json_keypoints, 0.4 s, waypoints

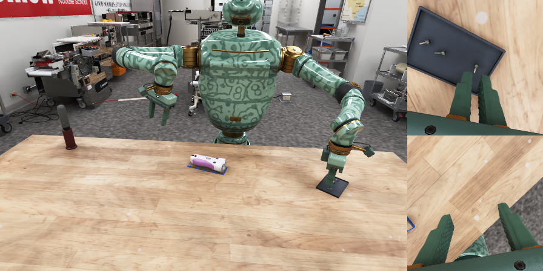R 438 -324 939, -10 -24 -97, -46 -85 26, 56. L 597 312 799, 0 0 -100, 91 -42 0, 10. Base. Camera 1326 -76 1326, -89 -6 -45, -8 100 1
{"right": {"points": [450.3, -295.1, 1054.8, 456.0, -291.6, 929.1, 420.6, -356.4, 948.9]}, "left": {"points": [597.2, 312.6, 919.5, 610.8, 306.1, 799.5, 583.6, 318.6, 799.5]}, "base": [0.0, 0.0, 0.000]}

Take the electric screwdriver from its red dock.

{"right": {"points": [443.8, -390.3, 1068.8, 459.4, -395.0, 943.9, 399.3, -438.9, 961.4]}, "left": {"points": [597.1, 312.3, 919.7, 610.7, 305.8, 799.7, 583.5, 318.4, 799.7]}, "base": [0.1, 0.2, 0.000]}
